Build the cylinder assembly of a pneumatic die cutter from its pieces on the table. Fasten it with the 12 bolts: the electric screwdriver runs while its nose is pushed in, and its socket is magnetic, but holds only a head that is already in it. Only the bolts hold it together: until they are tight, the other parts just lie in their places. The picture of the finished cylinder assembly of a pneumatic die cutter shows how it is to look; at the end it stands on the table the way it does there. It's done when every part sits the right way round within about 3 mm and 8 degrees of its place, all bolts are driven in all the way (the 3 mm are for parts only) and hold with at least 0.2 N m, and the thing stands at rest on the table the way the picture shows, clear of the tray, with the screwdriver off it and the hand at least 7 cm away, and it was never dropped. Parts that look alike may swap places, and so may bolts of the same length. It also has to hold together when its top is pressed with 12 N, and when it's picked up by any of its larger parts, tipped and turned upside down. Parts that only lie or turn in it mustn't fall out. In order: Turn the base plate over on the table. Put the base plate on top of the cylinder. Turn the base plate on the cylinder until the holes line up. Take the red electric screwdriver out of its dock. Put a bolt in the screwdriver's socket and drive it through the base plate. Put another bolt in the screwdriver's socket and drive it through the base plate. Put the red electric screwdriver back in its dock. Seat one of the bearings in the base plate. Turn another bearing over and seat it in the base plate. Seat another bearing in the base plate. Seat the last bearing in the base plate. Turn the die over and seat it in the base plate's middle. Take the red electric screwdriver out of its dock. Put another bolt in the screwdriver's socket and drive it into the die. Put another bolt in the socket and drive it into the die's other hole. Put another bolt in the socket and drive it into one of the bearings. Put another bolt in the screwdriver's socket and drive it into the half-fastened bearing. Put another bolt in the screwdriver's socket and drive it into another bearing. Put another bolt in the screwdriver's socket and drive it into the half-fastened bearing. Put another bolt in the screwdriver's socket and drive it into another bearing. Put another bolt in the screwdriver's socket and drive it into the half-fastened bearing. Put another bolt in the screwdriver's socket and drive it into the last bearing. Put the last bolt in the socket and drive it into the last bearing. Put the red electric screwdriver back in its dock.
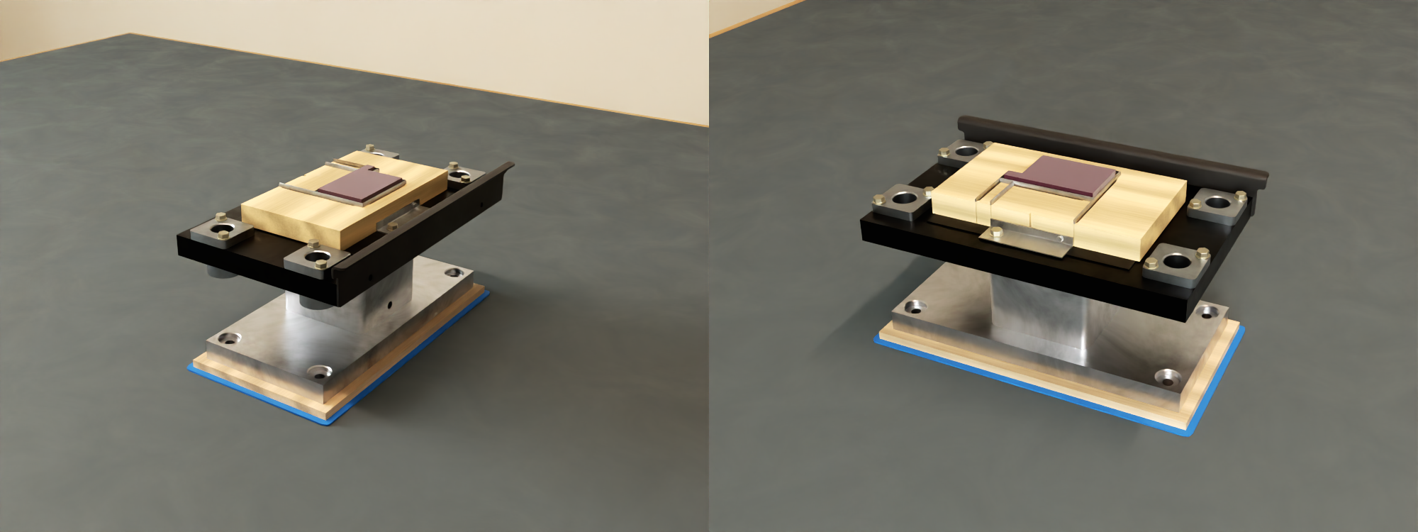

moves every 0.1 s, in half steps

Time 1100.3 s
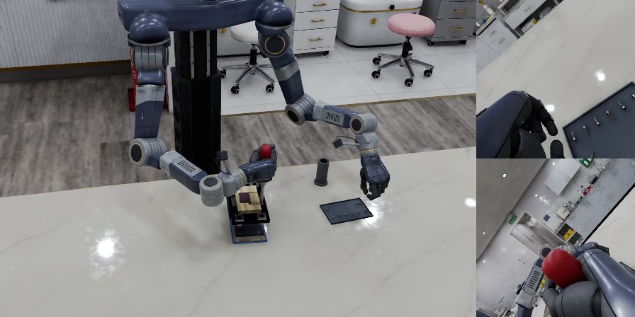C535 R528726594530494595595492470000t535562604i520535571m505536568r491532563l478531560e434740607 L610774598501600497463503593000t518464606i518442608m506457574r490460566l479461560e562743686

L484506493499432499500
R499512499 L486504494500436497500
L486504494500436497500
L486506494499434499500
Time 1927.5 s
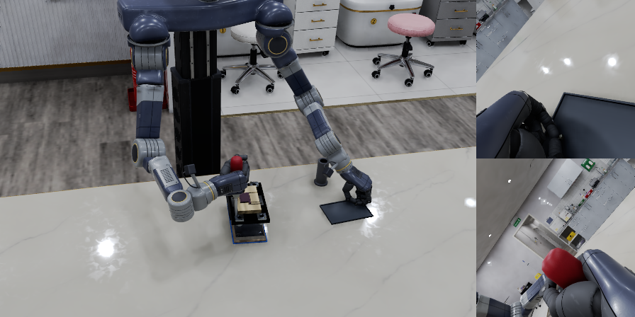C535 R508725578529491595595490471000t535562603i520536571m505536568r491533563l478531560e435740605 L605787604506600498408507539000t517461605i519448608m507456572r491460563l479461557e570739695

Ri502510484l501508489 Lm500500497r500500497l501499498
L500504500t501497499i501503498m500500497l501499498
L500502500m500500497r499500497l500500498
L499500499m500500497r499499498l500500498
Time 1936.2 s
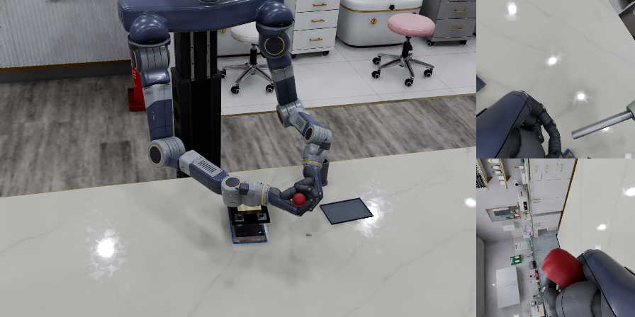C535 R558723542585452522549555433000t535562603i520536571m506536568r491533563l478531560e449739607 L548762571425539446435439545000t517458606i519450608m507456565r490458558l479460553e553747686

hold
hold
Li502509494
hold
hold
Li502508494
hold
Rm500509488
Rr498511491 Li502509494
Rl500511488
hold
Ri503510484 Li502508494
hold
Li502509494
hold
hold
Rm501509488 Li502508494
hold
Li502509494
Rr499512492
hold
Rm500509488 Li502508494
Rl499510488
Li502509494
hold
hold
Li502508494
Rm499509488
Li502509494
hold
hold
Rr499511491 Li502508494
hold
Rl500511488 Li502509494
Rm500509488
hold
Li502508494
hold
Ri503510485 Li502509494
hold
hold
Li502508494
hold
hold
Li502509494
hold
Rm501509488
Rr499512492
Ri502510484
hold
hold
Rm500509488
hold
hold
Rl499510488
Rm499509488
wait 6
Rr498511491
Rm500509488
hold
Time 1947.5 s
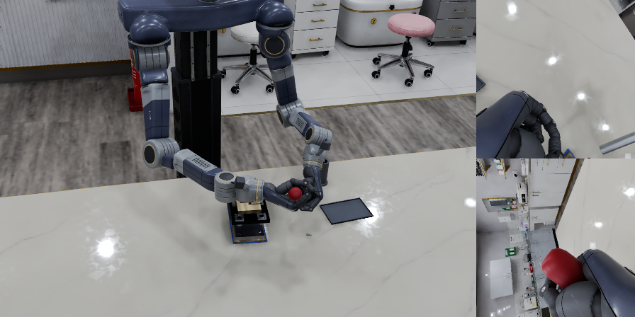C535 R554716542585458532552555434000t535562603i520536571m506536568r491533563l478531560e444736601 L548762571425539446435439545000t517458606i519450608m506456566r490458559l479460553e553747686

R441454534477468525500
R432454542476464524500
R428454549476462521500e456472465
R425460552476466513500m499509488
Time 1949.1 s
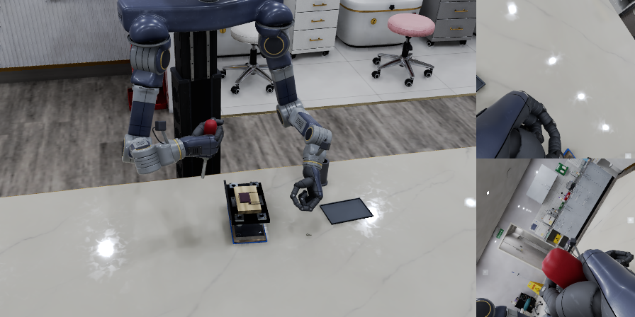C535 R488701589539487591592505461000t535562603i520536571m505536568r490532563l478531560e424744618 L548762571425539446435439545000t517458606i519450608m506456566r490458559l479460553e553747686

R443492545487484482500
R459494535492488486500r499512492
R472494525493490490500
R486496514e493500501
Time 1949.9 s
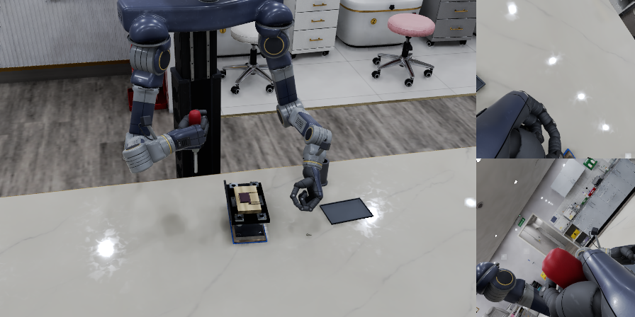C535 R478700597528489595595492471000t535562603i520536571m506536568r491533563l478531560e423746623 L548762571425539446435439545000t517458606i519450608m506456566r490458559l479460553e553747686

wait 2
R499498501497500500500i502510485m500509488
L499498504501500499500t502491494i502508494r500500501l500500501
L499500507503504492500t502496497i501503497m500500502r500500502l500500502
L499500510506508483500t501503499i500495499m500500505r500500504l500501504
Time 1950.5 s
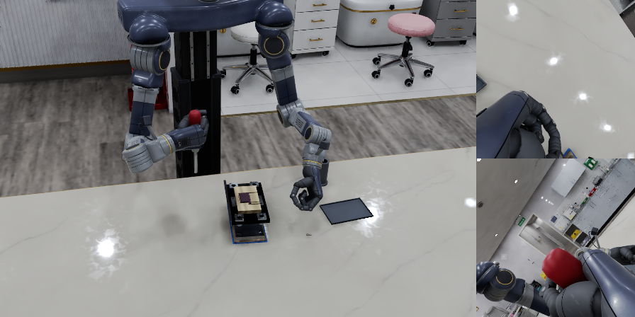C535 R478700597528490595595492471000t535562603i519536571m506536568r491533563l478531560e423746622 L548763571426541447434440545000t517458606i519450608m506456566r490458560l478460554e554747686

Rr499511491 L500502514509512475500t501506500i499492500m500500504r500502506l500501502
L500502520511518466500l500500502
Rl500511488 L500506525514522458500m500500502r500501503l500500502
L500508525516524451500m500500502
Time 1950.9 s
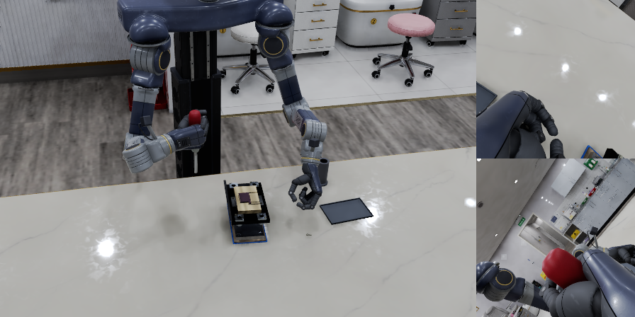C535 R478700597528490595595492471000t535562603i519536571m506536568r491532563l478531560e423746622 L548764575433563460427453550000t518463606i519442608m506456571r490460565l478460557e559745685

L497510525516524451500m500500502e541484485
Rm499509488 L497510525516522453500m500500502l501501502
L497510528517524452500m500500502
L496510530517526449500
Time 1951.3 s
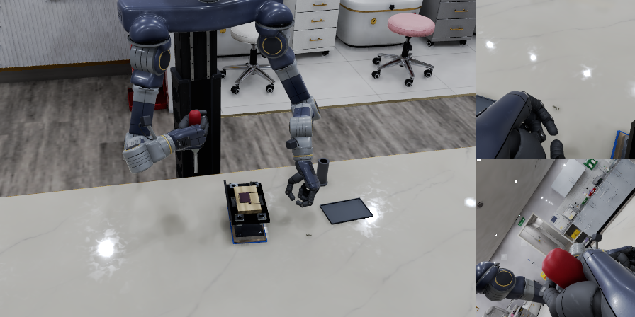C535 R478700597528490595595492471000t535562603i519536571m505536568r491532563l478531560e423746622 L549768582456587480423475559000t518464606i518442608m506456573r490460566l479461560e567742681

L496510530517526449500e535480476
L496512527517524452500
Rm500509488 L497512523514520458500
L497510517511516466500
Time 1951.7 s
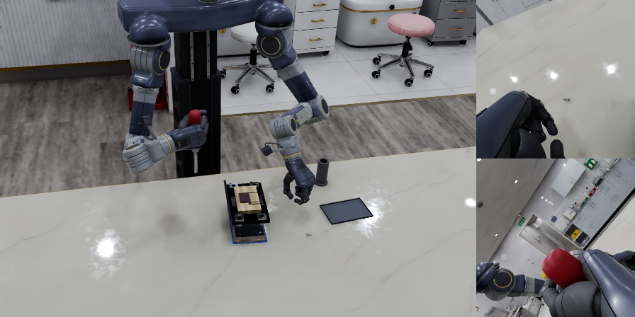C535 R478700597528490595595492471000t535562603i519536571m505536568r491532563l478531560e423746622 L549771588488599496429494570000t518464606i518442608m506456574r490460566l479461560e572738677

L499506513507512476500
L499502510503506486500
L499500507503502494500
Ri503509484r499512492
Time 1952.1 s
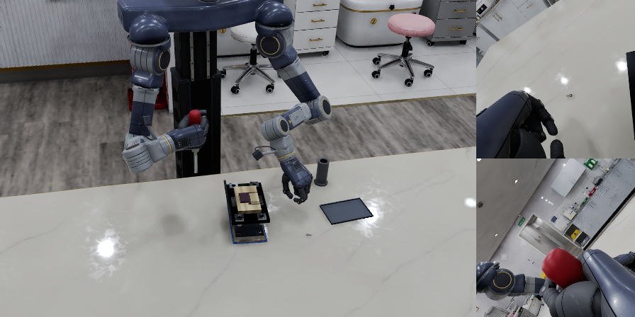C535 R478700597528490595595492471000t535562603i519536571m505536568r491532563l478531560e423746622 L550772590500600500433500574000t518464606i518442608m506456574r490460566l479461560e574737674

Rm501509488l499510488
hold
hold
hold
hold
hold
hold
Rm500509488
hold
Rl500511488
hold
hold
hold
hold
Rm499509488r499511491
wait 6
Rm500509488
hold
hold
Ri503510485
hold
hold
Rm501509489
hold
Rr498512492
hold
Rl499510488
Rm500509488
hold
hold
hold
Ri502510484
hold
hold
hold
Rr499511492
Rm499509488
hold
hold
Rr499511491
hold
Rm500509488
Rl500511488
hold
hold
hold
Rm501509488
hold
Ri503510485
hold
Rr499512492
hold
hold
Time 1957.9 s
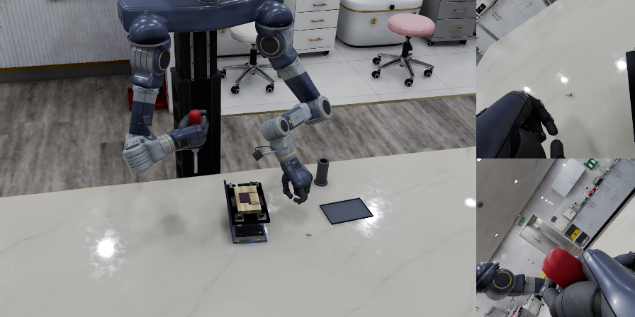C535 R478700597528490595595492471000t535562603i520536571m506536568r491533563l478531560e423746622 L550772590500600501433500574000t518464606i518442608m506456574r490460566l479461560e574737674

hold
Rm500509488 L503502497499506499500
L509504489499512499500
L516506473500524500500e528480497
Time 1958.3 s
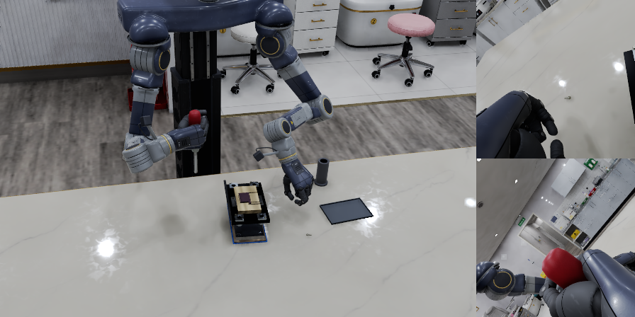C535 R478700597528490595595492471000t535562603i520536571m506536568r491533563l478531560e423746622 L551773588501600500438500578000t518464606i518442608m506456574r490460566l479461560e575737675

L523508458497536500500
R500498503 L530510442497550500500
Rm499509488 L536514431497560500500e557448478
L534514432497560500500
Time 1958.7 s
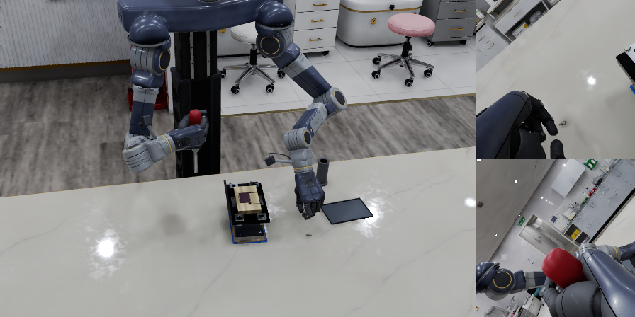C535 R478700597528490595595492471000t535562603i520536571m505536568r491533563l478531560e423746622 L558776574501600499472501596000t518464606i518442608m506456574r490460566l479461560e585728671

L527514442494552500500
L520516458494538500500
L513518473497524500500
L507516487497512500500
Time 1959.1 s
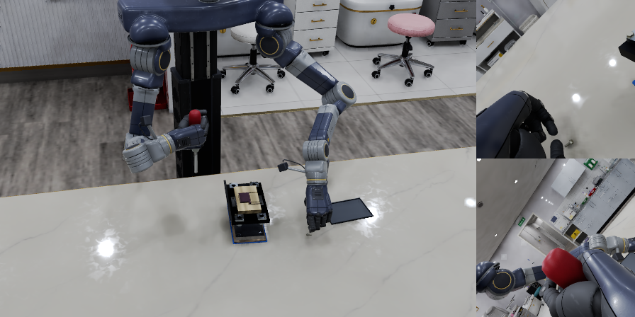C535 R478699597528490595595492471000t535562603i520536571m505536568r491533563l478531560e423746622 L562780565501600497497503600000t518464606i518442608m506456574r490460566l479461560e590720666

L501512496
Rr499511491
Rm500509488
hold
hold
hold
Rm501509488
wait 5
Rl499510489
Rm500508488
hold
hold
hold
hold
Rm499509488r498512492
hold
hold
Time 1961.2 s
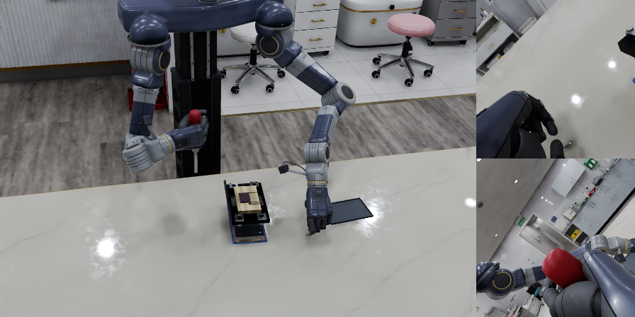C535 R478700597528490595595492471000t535562603i520536571m505536568r490533563l478531560e423746622 L562781565501600496497504600000t518464606i518442608m506456574r490460566l479461560e590721666

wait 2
L500502503500502500500
Rm500509488r499511492 L499506501
Rl500510488 L500508500
L500508503
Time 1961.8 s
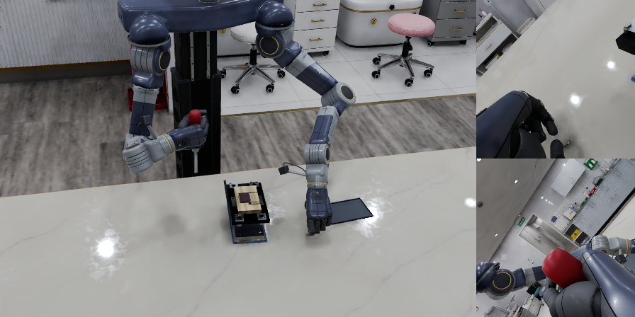C535 R478700597528490595595492471000t535562603i520536571m505536568r491533563l478531560e423746622 L562782565500600497498503600000t518464606i518442608m506456574r490460566l479461560e590721666

L501510504
Rm501509488 L501510504
L500510506501500501500
L500510506
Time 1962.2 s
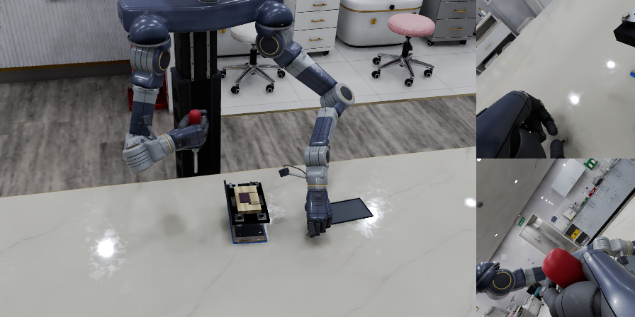C535 R478700597528490595595492471000t535562603i520536571m506536568r491533563l478531560e423746622 L562785566500600497498503600000t518464606i518442608m506456574r490460566l479461560e589722666

Rr499511491 L500510503e500496497
L500510503
L500508503
L499506504
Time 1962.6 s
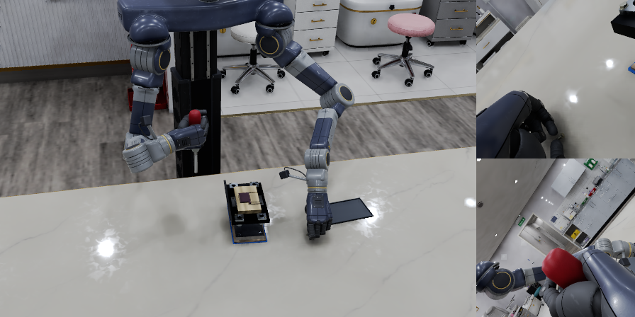C535 R478700597528490595595492471000t535562603i520536571m506536568r491532563l478531560e423746623 L562787566500600497498503600000t518464606i518442608m506456574r490460566l479461560e589722666

hold
Rm500509488l500511488 L500502503
L499502501
L499504501
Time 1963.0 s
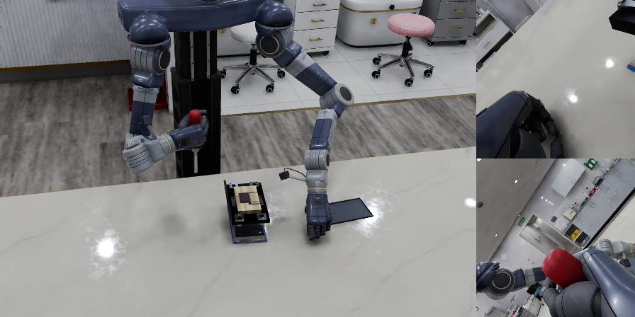C535 R478700597528490595595492471000t535562603i520536571m506536568r491532563l478531560e423746623 L562788566500600497498503600000t518464606i518442608m506456574r490460566l479461560e589722666

L499504501
L500504503
L500506503
Rm499509488
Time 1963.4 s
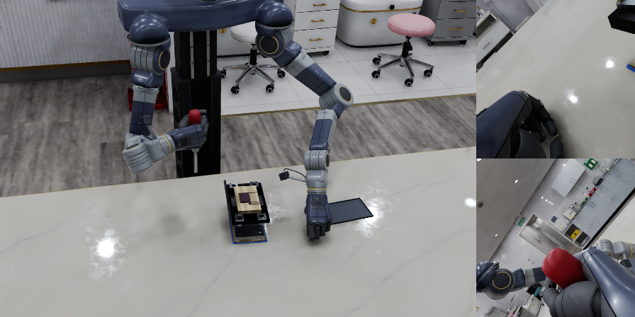C535 R478699598528490595595492471000t535562603i520536571m505536568r491532563l478531560e423746623 L562788566500600497498503600000t518464606i518442607m506456574r490460566l479461560e589722666

Rr499512492 L499500501500500500500i500500501
Lt500500501
hold
L500500503
hold
Rm500509488 Lt499501501i499500501
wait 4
Li500499500
hold
Ri502509484m501509488
Li499499500
Lt500501500
Rl499510489
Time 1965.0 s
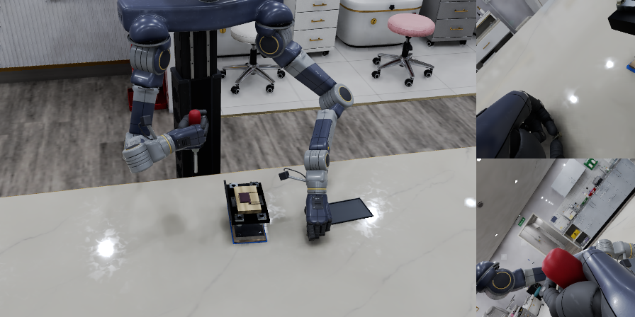C535 R478700597528490595595492471000t535562603i520536571m506536568r491533563l478531560e423746622 L562788566500600497498503600000t517464606i518441608m506456574r490460566l479461560e589722666

Rr499511491
Lt500502501
Rm500509488
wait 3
Li499500501
hold
hold
Rl500510488 L500502503
Rm499509488 L503508500
L503510500t500496500i500505500
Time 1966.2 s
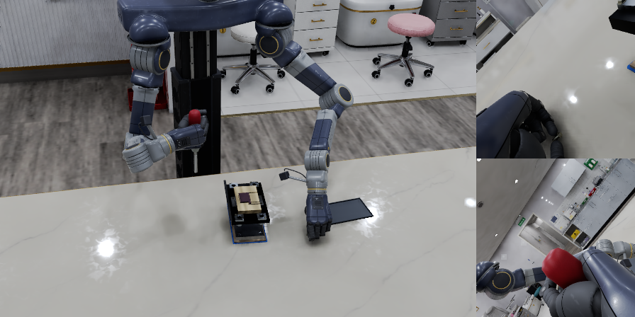C535 R477699598528490595595492471000t535562603i519536571m505536568r491532563l478531560e423746622 L562788566499600496498504600001t518465606i518442608m506456574r490460566l479461560e589722666

Ri503510485
Li501505500
Rm500509488 Li500504500
Rr498512492 Lt500498501
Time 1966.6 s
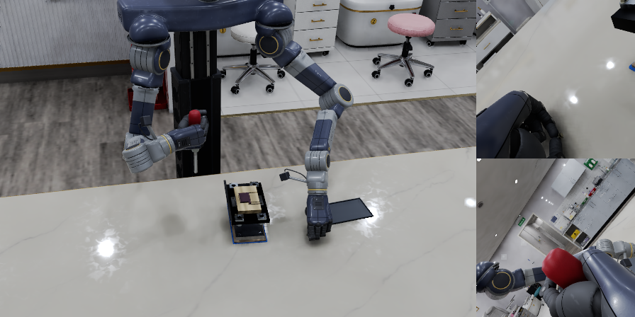C535 R478700597528490595595492471000t535562603i520536571m505536568r491532563l478531560e423746622 L562788565499600496498504600000t517461606i519447607m506456574r490460566l479461560e589722666

Lt500501501i500500501
Lt500500499i500501499l500499499
Lt501498498i501504498m500500497r500500497l500500498
L501508504t501497498l501500497
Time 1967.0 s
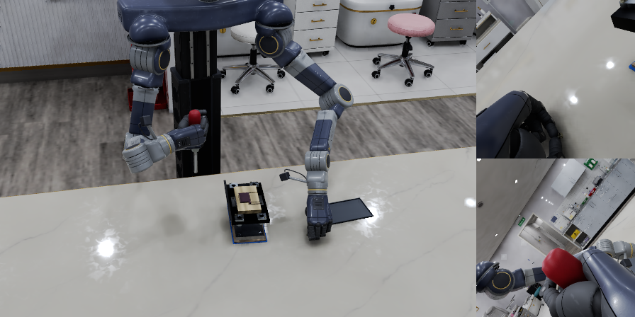C535 R478700597528490595595492471000t535562603i520536571m505536568r490532563l478531560e423746622 L562789565500600496498504600000t518461605i519447606m506456572r490460564l479461558e589722666

L500506506m500500497r500500497l501500497
Rr499511492 L500502506m500500497r500500497
Rm501509488 L500500506m500500497r500500497l500500497
L500496506t500497499m500500497r500500497
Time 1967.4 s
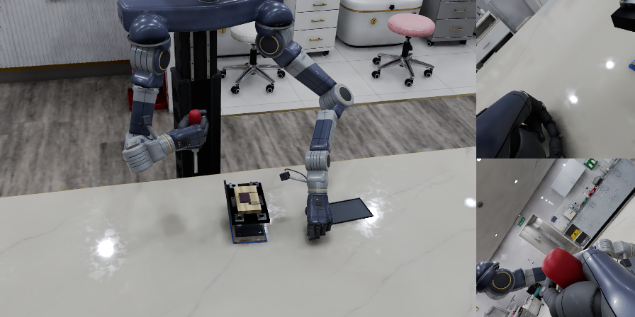C535 R478700597528490595595492471000t535562603i520536571m506536568r491532563l478531560e423746622 L562788566500600497498503600000t518461605i519447607m506456569r490460561l479461555e589722666

L499492504m500500497r500500497l500500498
L500486503t500498499m500500497r500499498l500499498
L500484503t500497499l500499499
Rm500509488 L499486501i500504498m500499499l500499499
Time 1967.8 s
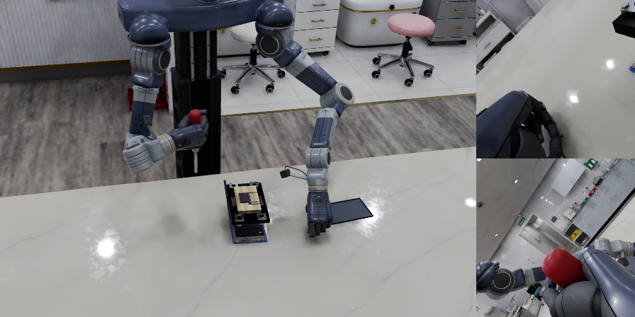C535 R478699597528490595595492471000t535562603i520536571m506536568r491532563l478531560e423746622 L562786566500600497498503600000t518460605i519448607m506456565r490459558l479460553e589722667

Lt500496498m500499499r499499499l500499499
Li501505498m500499498
Lr500499498l500499499
hold
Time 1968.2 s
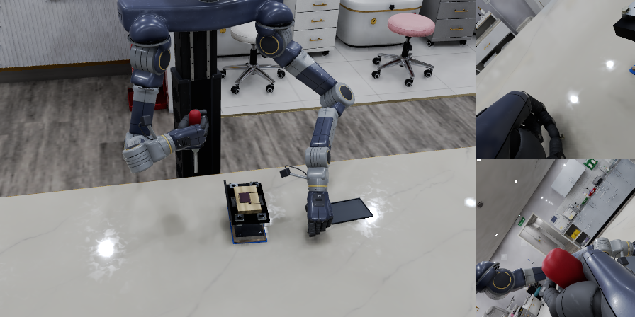C535 R478699597528490595595492471000t535562603i520536571m506536568r491532563l478531560e423746623 L562786566500600497498503600000t518461606i519448608m506455563r490458557l478459552e589722667

Lm500500499r500499499l500499499
R503498500 L500494503
R511500494501502501500r499511491 L500486503501500501500
R523502483507506501500 L499476501501496507500r500499499
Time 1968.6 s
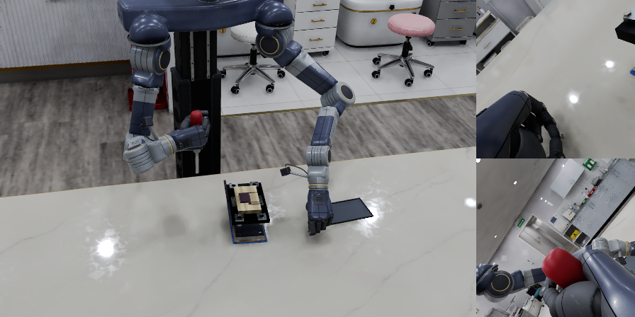C535 R480700596529488595595492470000t535562603i520536571m506536568r491532563l478531560e423745622 L562784566499600498498502600000t518461606i520448608m506455563r490458556l478458551e590721667

R538506470511508503500 L494466503501490516500
R551508458517510503500 L493464507504482527500
R564510448521514504500l500511489 L490468510507474541500e501500513
R574510441523516506500m499509488 L486474511508466551500
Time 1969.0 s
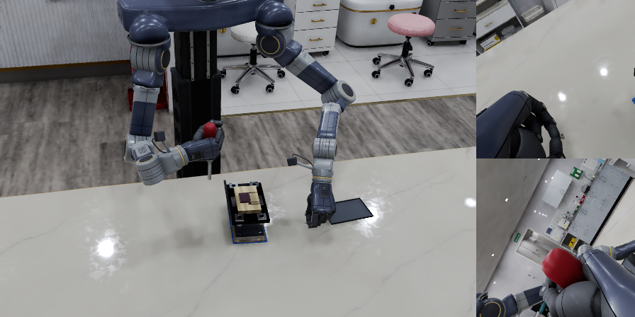C535 R492701585537476589592500461000t535562603i520536571m506536568r491532563l478531560e425745619 L560777567475597499482496598000t518461606i520448608m506455563r490457556l478458551e591721669

R578510437523516506500 L486478511508464554500
R579510435523516506500 L484480513510464555500
R577512435523516506500 L486482514510464552500e484524524
R575512439523516506500 L483484514508466551500
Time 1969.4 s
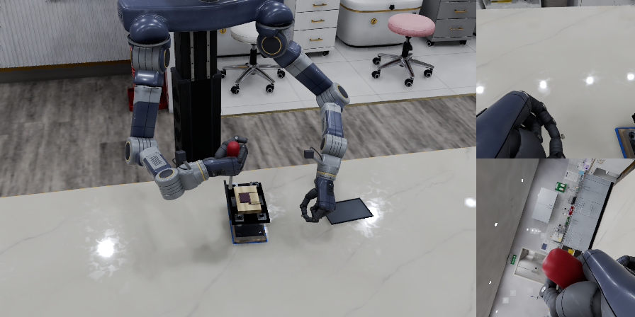C535 R510704570547462580588511453000t535562603i520536571m505536568r491532563l478532560e428742611 L555772570439579493461478589000t518461606i520448608m506455563r490457556l478458551e587726675

R574510441521518504500r499512492 L482486516508464554500
R574510444521516504500m500509488e521484468 L482486516508462557500
R572510445523516506500 L477484514508462557500
R571510444524516504500 L477484514508466554500e462530530
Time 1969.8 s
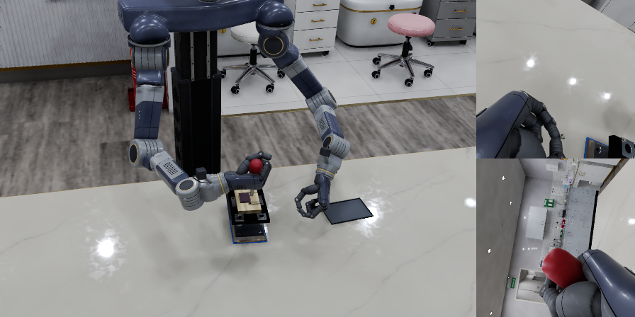C535 R526706557557451566582522446000t535562603i520536571m505536568r491533563l478532560e433739604 L550768572416549476452453574000t518461606i520448608m506455563r490457556l478458551e579734682

R571508441524518504500l499510488 L480486514508468548500
R571508438524518507500 L482490513507474541500
R571508435525516506500 L486492511504482530500
R571508438524516504500m501509488 L493496507503490517500
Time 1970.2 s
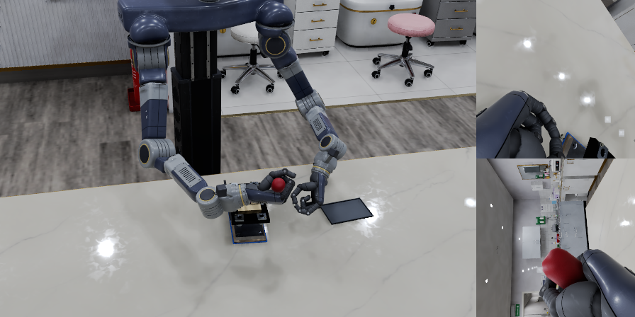C535 R542709542565442550575534443000t535562603i520536571m505536568r491533563l478531560e442734597 L547765573411526463455437564000t518461606i520448608m506455563r490457556l478458551e570739688

R565504444521514504500
R555500453517512506500
R541496470513510504500 L497498503
R525494486507506501500e517482489
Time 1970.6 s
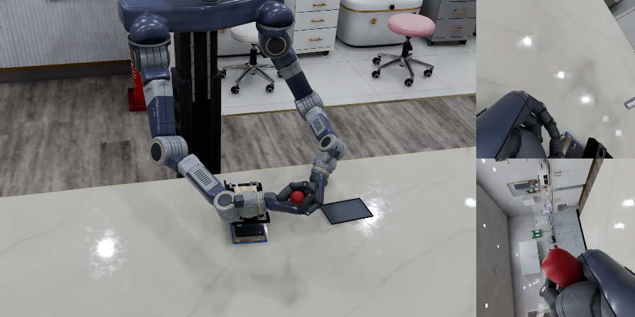C535 R554710533569439538569543442000t535562603i520536571m506536568r491533563l478531560e452728593 L547765573411525463455436563000t518461606i520448608m506455563r490457556l478458551e569740689

R510494496
R500494500501502501500
Rr499511491
Lt500496498
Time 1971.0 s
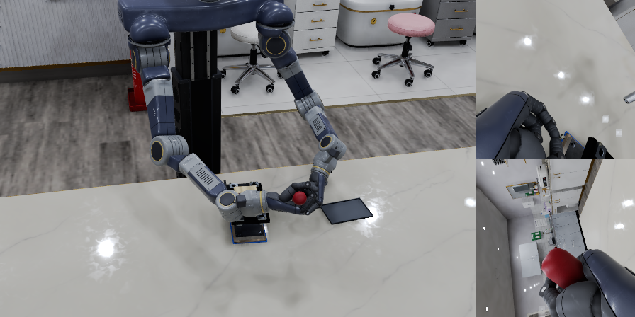C535 R554710532570439537569543442000t535562603i520536571m506536568r491532563l478531560e452727592 L547765574411526463455437563000t518461606i520448608m506455563r490457556l478458551e569740689

R499496501m500509488 Li500505497
Lt501492496i501508495m500500501r500500501l501500501
Lt502486492i503512491
Lt502484491i503514489
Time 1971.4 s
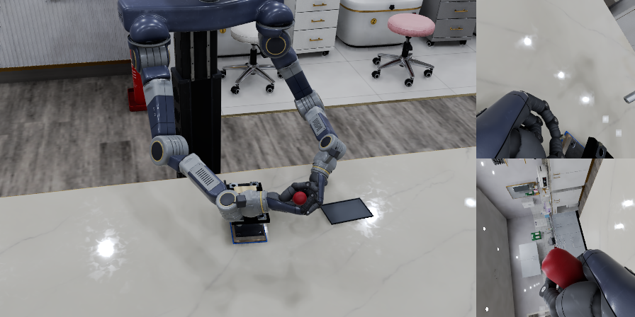C535 R554710532570439537569543442000t535562603i520536571m506536568r491532563l478531560e453727592 L547765574411526463455437563000t518460606i520448608m506455563r490457557l479458552e569740689

L499498501t502483490i502515488
Lt503484490m500500499r500500499l500500499
hold
hold
Rm499509489l500511488
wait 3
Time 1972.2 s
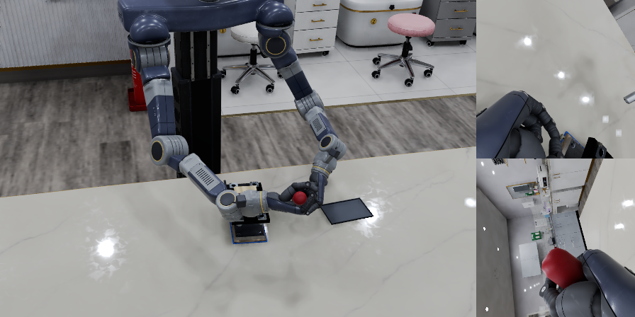C535 R554710532570439537569543442000t535562603i520536571m505536568r490533563l478531560e453727592 L547765574411526463455437563000t517460606i519448608m506455563r490457556l478458551e570740688

hold
hold
Rm500509488
hold
hold
Rr498512492
Rm501509488
hold
hold
hold
Rl499510488 Li504516487
Rr499511492
hold
Rm500509488
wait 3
Rr499511491
hold
Lt503484491
R499500504 L499498501
R500504511 L500496500
R501512521 L501494496497498500500
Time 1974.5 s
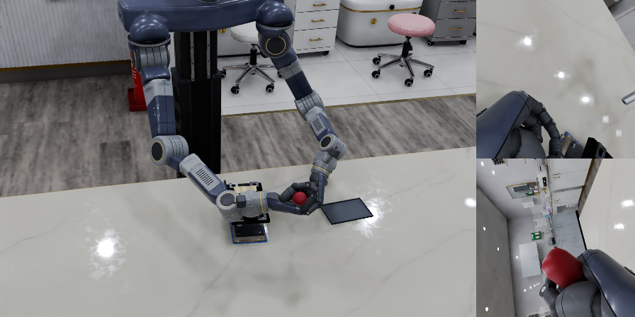C535 R555710533570439537569543442000t535562603i520536571m506536568r491532563l478531560e452728593 L547765573411526463455437563000t517460606i519448608m506455563r490457556l478458551e570740688

R503520531l500511488 L501492493
R504526538 L501488490497500500500
R506530542 L504488490497500500500
R506528537m499509488 L503490492497500500500
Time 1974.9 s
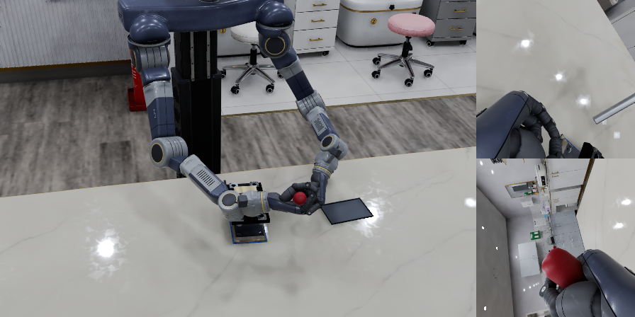C535 R556716540570439536569543442000t535562603i520536571m506536568r491532563l478531560e451733598 L548763571411525462455438564000t517460606i519448608m506455563r490457556l478458551e571739687

R504522527 L501492496497500500500
R501512518499500501500
R501506513
R500502508
